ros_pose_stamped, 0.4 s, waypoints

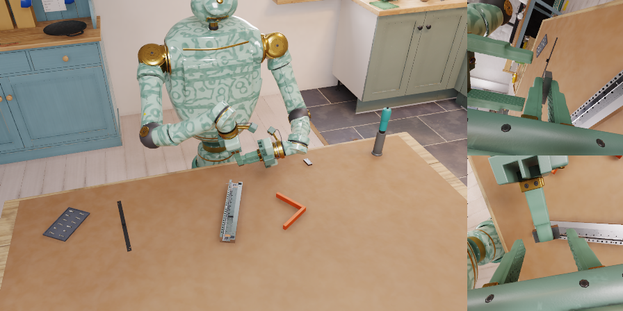R 427 -8 226, -17 30 -94, 97 -12 -21, 59. L 423 7 194, -18 -95 -27, -16 30 -94, 9. Base. Camera 1578 -330 1108, -78 21 -60, 27 96 -1
right_pose: {position: {x: 0.4269, y: -0.0081, z: 0.2260}, orientation: {x: -0.747, y: -0.642, z: -0.035, w: 0.170}}
right_gripper: {position: 0.0588}
left_pose: {position: {x: 0.4226, y: 0.0066, z: 0.1944}, orientation: {x: 0.013, y: -0.798, z: 0.590, w: 0.121}}
left_gripper: {position: 0.0089}
base: {forward: 0.0000, left: 0.0000, turn_left: 0.000}

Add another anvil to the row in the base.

right_pose: {position: {x: 0.4250, y: -0.0020, z: 0.2091}, orientation: {x: -0.747, y: -0.643, z: -0.037, w: 0.168}}
right_gripper: {position: 0.0514}
left_pose: {position: {x: 0.4225, y: 0.0066, z: 0.1945}, orientation: {x: 0.013, y: -0.798, z: 0.590, w: 0.121}}
left_gripper: {position: 0.0064}
